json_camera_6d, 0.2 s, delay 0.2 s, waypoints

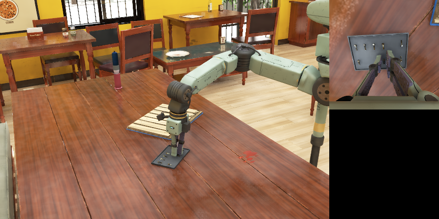R 42 159 1322, -4 90 43, 50 -36 79, 11. Base. Camera 690, -5 -92 -39
{"arm": {"position": [0.042, 0.159, 1.322], "rotation": [-0.866, -0.251, 0.433, 0.498, -0.358, 0.790], "gripper": 0.011}, "base": [0.000, 0.000, 0.000]}

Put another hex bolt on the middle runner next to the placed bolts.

{"arm": {"position": [0.043, 0.162, 1.323], "rotation": [-0.866, -0.252, 0.432, 0.498, -0.358, 0.790], "gripper": 0.011}, "base": [0.000, 0.000, 0.000]}
